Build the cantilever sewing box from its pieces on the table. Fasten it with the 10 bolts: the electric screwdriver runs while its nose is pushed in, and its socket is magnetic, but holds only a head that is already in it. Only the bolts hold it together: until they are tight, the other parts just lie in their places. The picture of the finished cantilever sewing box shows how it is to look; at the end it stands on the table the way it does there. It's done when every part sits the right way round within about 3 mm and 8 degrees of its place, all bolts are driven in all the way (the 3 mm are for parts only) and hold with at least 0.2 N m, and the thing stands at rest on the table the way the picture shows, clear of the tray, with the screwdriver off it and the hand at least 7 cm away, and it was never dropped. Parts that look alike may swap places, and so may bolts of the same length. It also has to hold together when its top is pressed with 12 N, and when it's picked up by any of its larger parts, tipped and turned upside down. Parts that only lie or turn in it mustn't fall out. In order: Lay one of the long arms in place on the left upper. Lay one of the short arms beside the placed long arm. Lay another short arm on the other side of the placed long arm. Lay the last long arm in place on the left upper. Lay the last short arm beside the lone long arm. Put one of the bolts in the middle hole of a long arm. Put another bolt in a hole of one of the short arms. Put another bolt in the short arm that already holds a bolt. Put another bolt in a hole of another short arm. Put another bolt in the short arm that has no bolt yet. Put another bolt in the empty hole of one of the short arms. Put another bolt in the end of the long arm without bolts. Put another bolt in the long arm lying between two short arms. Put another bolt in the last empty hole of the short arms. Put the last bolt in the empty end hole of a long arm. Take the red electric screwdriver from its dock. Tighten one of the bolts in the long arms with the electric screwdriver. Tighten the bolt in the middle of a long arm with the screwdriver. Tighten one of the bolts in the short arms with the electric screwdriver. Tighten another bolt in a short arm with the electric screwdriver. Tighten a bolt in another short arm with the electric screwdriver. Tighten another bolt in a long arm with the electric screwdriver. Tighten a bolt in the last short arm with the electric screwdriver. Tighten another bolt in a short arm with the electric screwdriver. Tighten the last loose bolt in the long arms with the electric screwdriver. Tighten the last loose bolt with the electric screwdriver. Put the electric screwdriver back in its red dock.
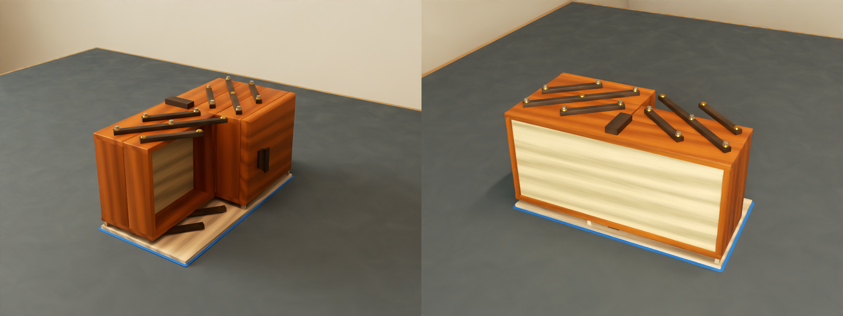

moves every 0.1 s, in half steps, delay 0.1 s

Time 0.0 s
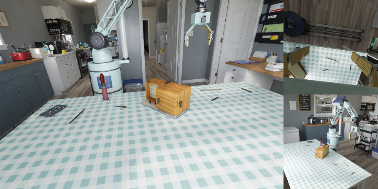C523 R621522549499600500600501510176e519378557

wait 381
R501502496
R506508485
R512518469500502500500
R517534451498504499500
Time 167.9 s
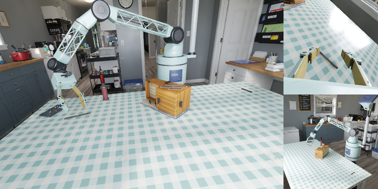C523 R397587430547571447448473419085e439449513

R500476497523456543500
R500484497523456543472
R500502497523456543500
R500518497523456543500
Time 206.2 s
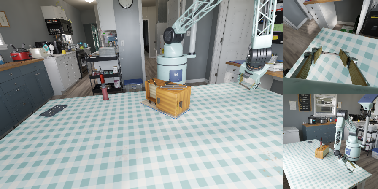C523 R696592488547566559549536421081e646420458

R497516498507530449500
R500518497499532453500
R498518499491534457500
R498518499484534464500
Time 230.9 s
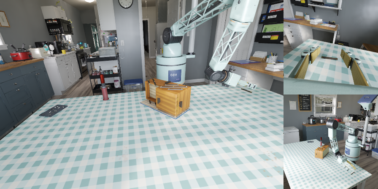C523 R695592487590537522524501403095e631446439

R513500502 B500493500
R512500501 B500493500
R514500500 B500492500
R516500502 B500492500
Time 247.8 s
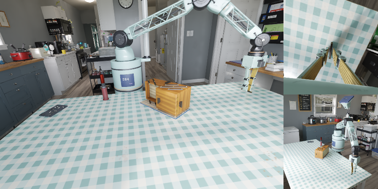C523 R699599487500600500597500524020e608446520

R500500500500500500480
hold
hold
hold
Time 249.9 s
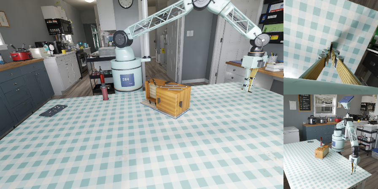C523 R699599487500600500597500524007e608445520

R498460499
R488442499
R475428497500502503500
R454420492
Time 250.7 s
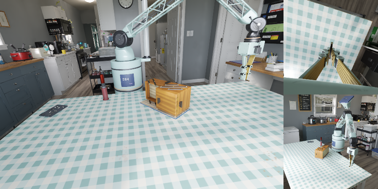C523 R679571484503600499598498521007e591413520

R401462484503504507500
R398466485501504506500
R397472483501504506500
R395476482
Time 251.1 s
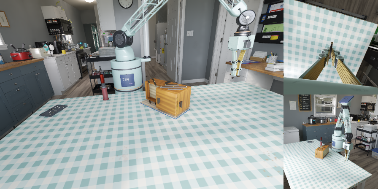C523 R657563481503600499598498518007e578397518

R396480481501502506500
R397482483501504506500
R397482483501504506500
R397484483501504506500
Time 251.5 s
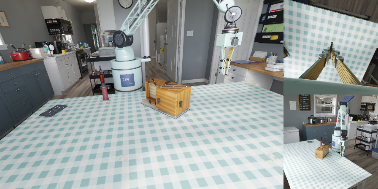C523 R638560477502600499599498516007e565385515

R395488482
R395490482501504506500
R395490482
R395492482501502506500
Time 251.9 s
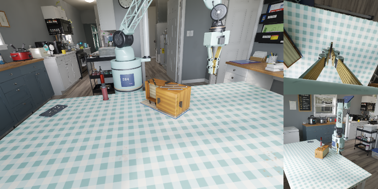C523 R615557473502600499599498513007e552376512

R393494481501504506500
R395496482
R396496485499504504500
R394496484499504504500
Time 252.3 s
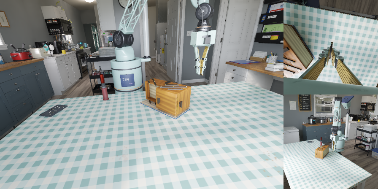C523 R592555469502600499599498511007e539370509

R392498483
R393500481502504504500
R393500481
R393500481499504504500
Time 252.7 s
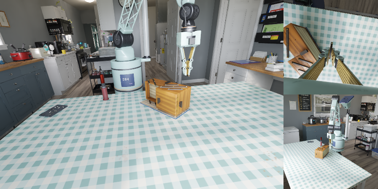C523 R568555466502600500600498508007e526365505

R394502484
R394504484499504504500
R395506482499504504500
R404508486
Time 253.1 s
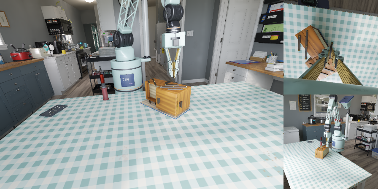C523 R545555462503600500600498506007e513362500

R418510488498502506500
R443516491500502507500
R470520494
R488522496
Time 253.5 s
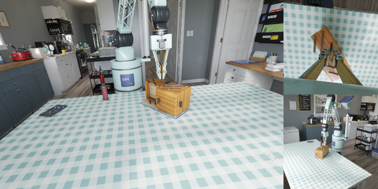C523 R530557460502600500600499505007e508362495

R496516499
R500508500
hold
hold
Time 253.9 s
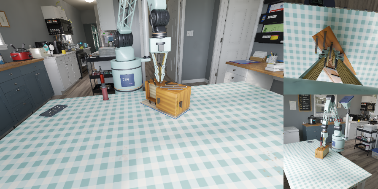C523 R529560460500600500600500505007e509364493

hold
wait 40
R500502500
R500506500
R500506500
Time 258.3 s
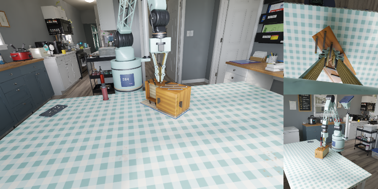C523 R529561460500600499600500505007e510364493

R500504500
R500502500
hold
R500500500501500498500
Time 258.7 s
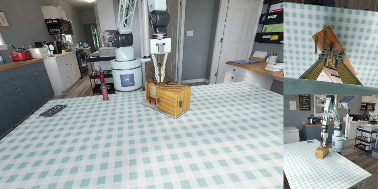C523 R529562459500600499600500505007e510365492

hold
hold
hold
hold
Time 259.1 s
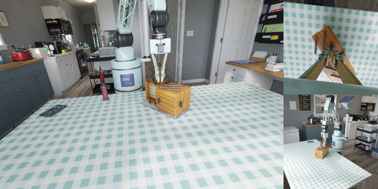C523 R529561459500600500600500505007e510365492

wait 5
R500502500
R500506500
R500508500
R500506500
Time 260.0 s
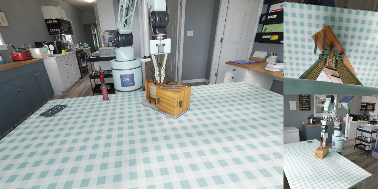C523 R529562459500600500600500505007e510365491

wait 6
R500504500500500500515
R500504500500500500509
hold
hold
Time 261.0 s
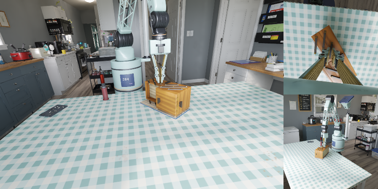C523 R529562459500600500600500505016e510365491

hold
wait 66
R500500500
R500494500
R497484500
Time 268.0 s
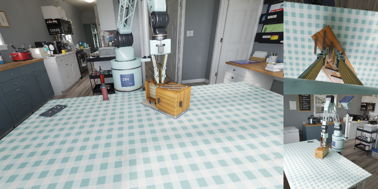C523 R529562459500600500600500505016e510365492

R494472501
R480468501503500500500
R455468498508502499500
R427476495513504499500
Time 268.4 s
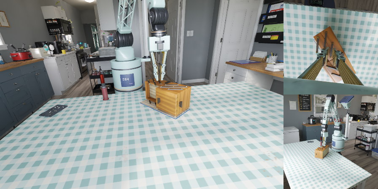C523 R526556460501600501600499505016e503361496

R406486495517502500500
R397494493519502501500
R395500492520504502500
R395504492520504502500
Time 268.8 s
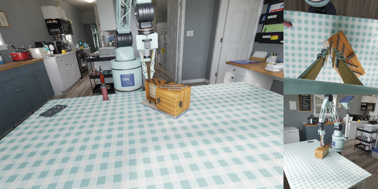C523 R506553458503599513600497502016e487361489

R393508493519502504500
R393512496518502505500
R395516497518502505500
R394518494519502504500
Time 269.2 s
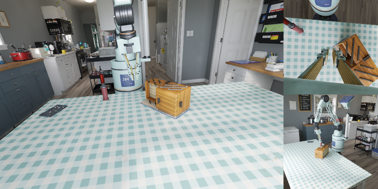C523 R483555457505596527600495499016e471366479

R394518494519502504500
R395518497518502505497
R395520497518500505507
R395520497518500505500
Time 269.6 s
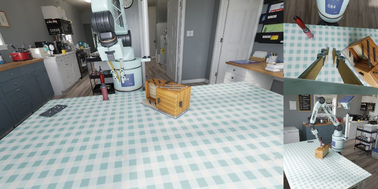C523 R460558456507591540600494496016e455374468

R394522494520500507500
R393522496518500505500
R394524494519500504500
R395524497519500504500
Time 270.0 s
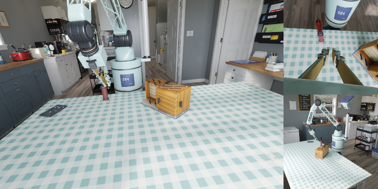C523 R434563455509584554600494493014e438385458

R396526495518500505500
R396526498518500505500
R396528495519500504500
R394528494519500504500
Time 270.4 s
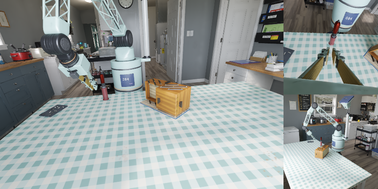C523 R412568454511576564599495490014e420399450

R396528495519500504500
R397528496519500504500
R396532495519498504500
R397532496519498504500
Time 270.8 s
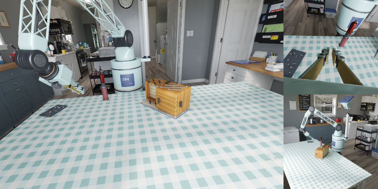C523 R392573453513567573599495487014e404416444

R399534495519498504500
R400534496519498504500
R401536494519498504500
R402540497519500504500
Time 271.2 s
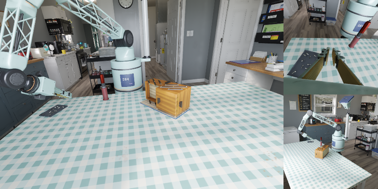C523 R370580451514556581599497485014e389437440

R403548495520500502500
R415554496519498501500
R437558499515496503500
R462550502509496504500
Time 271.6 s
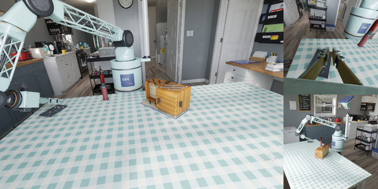C523 R349591450517544588598498482014e376462439

R484538501
R496522499
R500510500500496503500
hold
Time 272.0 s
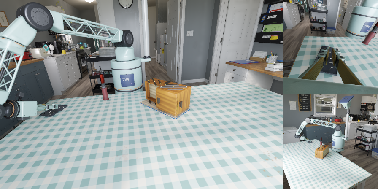C523 R347596450516542589598499483013e375469437

R500500500
hold
hold
hold
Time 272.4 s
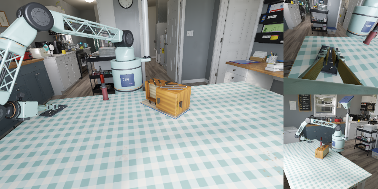C523 R347596450515543589599500483014e375469437

hold
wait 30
R500500503500496500500
R501502506500492500500
R505504511500490500500
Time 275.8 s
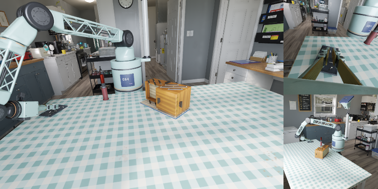C523 R348597451512543590599500487014e376468437

R506504516500488500500
R505504518499490502500
R502506514
R500506510
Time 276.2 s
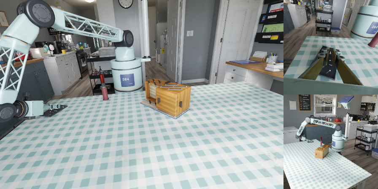C523 R348598455507543590600500493013e379465436

R500504507
R501502506
R502506501
R500506500
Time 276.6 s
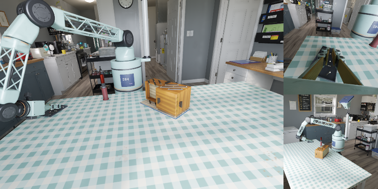C523 R349599456507543590600501492013e378465436

hold
R500504500500500500493
R500504500500500500493
R500504500500500500493
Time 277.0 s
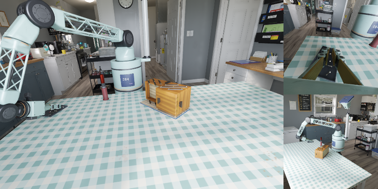C523 R349599456507542590600500492013e378466436

hold
R498500499
hold
R500504500
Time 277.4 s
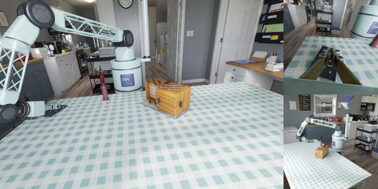C523 R348599456507542590600500492006e378466436

hold
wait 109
R502500501
R502496501
R502484501497500500500
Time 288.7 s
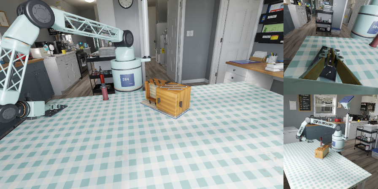C523 R349599456507542590600500492006e378466436

R504468501496502502500
R519454501494506505500
R542448500490510508500
R566442500486514512500
